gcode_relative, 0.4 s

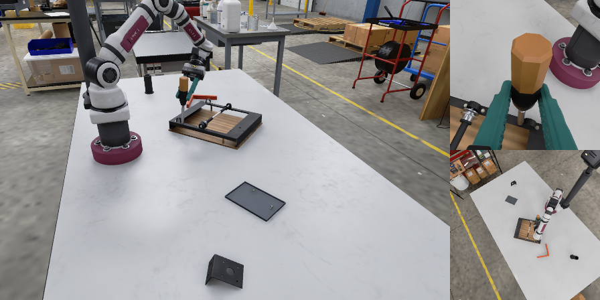R 262 64 161, -53 -64 -56, -81 58 10, 30. Camera 53 -998 575, 29 81 -52, 94 -33 1

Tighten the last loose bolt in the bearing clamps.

G91 G1 X-1.0 Y-0.6 Z-2.0 A0.0 B0.0 C0.0 S1.4
